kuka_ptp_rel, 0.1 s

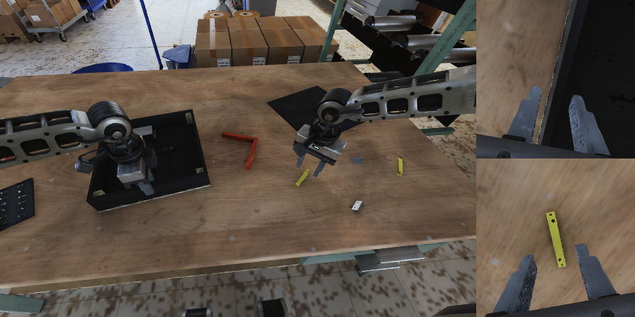R joints 96 45 -125 96 -89 59 -86, 448 -243 817, 0 0 -100, 69 72 0, 44. L joints 75 47 -94 103 -104 78 -21, 426 199 829, 0 0 -100, 98 18 0, 32. Torso joints 407. Base. Head -5 50. Camera 117 -7 1276, 64 -6 -77, -10 -100 0

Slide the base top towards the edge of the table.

L: PTP_REL {A1 -0.37, A2 -0.21, A3 -0.15, A4 -0.43, A5 -0.19, A6 -0.26, A7 -0.12}
